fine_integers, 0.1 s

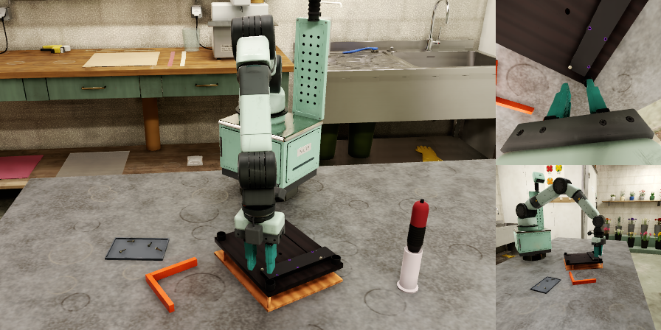R 458 324 101, -3 4 -100, -32 95 4, 32. Camera 1141 841 712, -71 -58 -40, -63 78 0
45835,32355,10122,5070,-30741,-620,3226

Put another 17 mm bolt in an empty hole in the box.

45816,27296,9558,1469,-30316,-1998,3475
